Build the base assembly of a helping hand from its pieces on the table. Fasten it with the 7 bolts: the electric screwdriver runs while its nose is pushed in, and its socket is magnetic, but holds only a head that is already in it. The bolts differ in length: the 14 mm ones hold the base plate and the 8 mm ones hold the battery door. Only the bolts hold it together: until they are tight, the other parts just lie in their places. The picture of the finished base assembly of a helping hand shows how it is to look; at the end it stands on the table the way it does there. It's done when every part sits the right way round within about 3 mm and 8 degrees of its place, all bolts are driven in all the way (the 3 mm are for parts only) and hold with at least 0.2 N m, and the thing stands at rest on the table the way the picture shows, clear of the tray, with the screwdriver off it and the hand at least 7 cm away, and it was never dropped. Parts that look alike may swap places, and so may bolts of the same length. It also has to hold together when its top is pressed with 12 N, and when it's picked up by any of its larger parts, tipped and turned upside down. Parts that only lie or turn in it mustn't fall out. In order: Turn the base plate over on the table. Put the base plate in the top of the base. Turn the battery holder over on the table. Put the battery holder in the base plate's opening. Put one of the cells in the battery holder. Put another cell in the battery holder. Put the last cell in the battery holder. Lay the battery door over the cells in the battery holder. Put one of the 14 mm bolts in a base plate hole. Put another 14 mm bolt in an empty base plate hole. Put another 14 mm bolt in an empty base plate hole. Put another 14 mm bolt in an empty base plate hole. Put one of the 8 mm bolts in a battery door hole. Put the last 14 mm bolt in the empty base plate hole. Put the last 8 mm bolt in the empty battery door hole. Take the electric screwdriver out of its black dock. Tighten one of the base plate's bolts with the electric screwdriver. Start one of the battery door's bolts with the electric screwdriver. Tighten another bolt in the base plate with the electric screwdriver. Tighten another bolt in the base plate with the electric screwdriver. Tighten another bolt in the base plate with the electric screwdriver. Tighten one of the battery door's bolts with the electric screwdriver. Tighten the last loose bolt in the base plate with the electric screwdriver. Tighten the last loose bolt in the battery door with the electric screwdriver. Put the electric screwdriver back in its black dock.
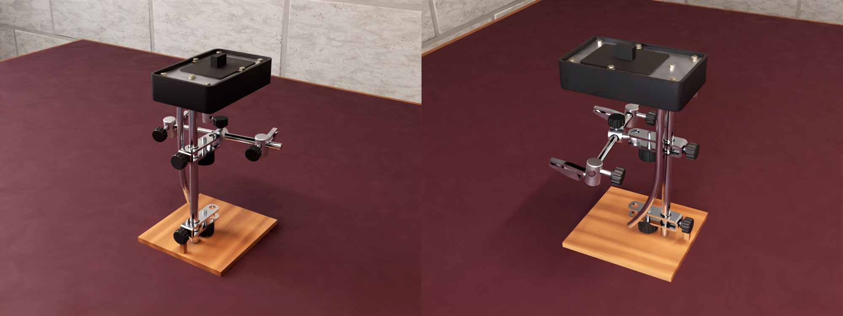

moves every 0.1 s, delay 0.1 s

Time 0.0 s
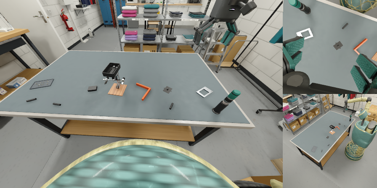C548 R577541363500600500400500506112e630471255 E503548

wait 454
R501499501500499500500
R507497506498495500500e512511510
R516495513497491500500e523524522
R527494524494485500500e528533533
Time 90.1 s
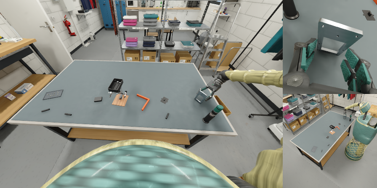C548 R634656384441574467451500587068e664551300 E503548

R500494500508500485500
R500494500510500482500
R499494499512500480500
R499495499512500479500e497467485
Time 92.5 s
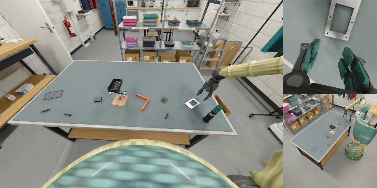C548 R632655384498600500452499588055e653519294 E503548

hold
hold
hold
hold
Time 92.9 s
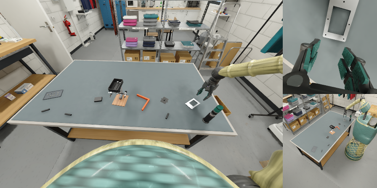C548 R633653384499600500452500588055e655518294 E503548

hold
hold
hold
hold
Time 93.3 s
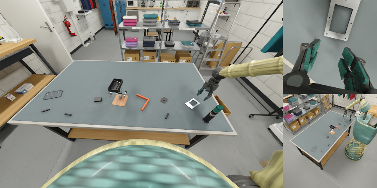C548 R633654384498600500452499588055e654519294 E503548

hold
R501501500
hold
hold
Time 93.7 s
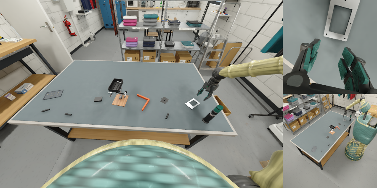C548 R633654384498600500452499588055e655519294 E503548

hold
hold
hold
hold
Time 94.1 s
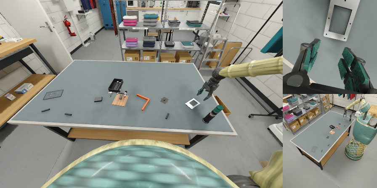C548 R633654384499600500452499588055e655519294 E503548

hold
hold
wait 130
R497499499500500500509
R489498495500499500500
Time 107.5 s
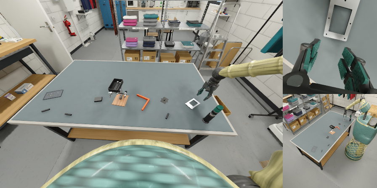C548 R633654384499600500452499588055e655519294 E503548

R480496491500498499527e494492500
R469493485500497499500
R463494481500497499519e489484501
R464499482500497499500
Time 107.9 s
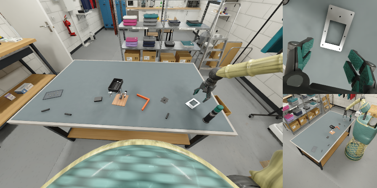C548 R623652379500600500449500586086e652514294 E503548

R471508486500497500500
R484515493
R494515498
R499508500
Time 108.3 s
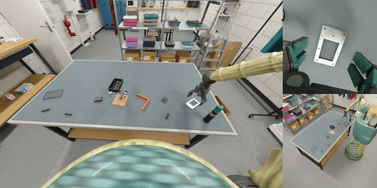C548 R613656374500600500446500584099e648511298 E503548

hold
hold
hold
hold
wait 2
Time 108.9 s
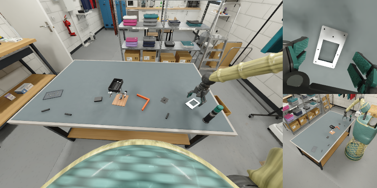C548 R613657374500600500446500584099e647512299 E503548

hold
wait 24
R499500500500500500481
R499505499
R500511499
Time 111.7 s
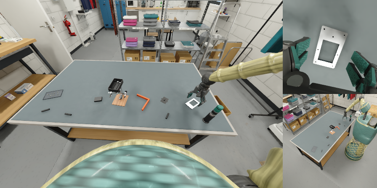C548 R613658374500600500446500584079e647512299 E503548

R500515499
R500515499
R499514499
R499511500
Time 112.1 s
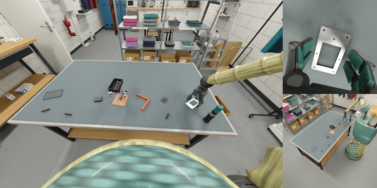C548 R613664373500600500446500584080e646514302 E503548

R500506500
hold
hold
hold
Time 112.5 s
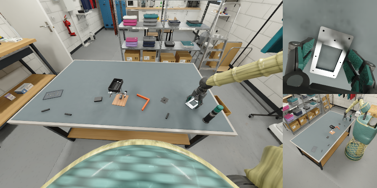C548 R613666373500600500446500584080e645515305 E503548

Re467478519
hold
hold
hold
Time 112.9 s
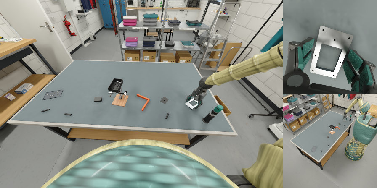C548 R613666373500600500446500584080e637509309 E503548

hold
hold
hold
hold
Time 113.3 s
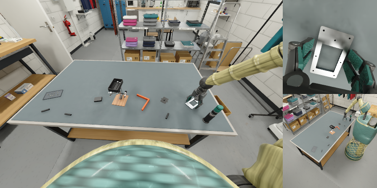C548 R613666373500600500446500584080e637510309 E503548

hold
hold
hold
hold
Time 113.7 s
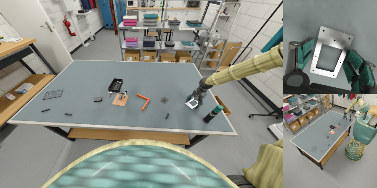C548 R613666373500600500446500584080e637510309 E503548

hold
hold
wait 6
R499499500500500500475
hold
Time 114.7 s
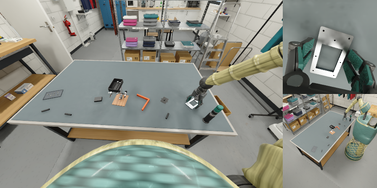C548 R613666373500600500446500584080e637510309 E503548

hold
hold
hold
hold
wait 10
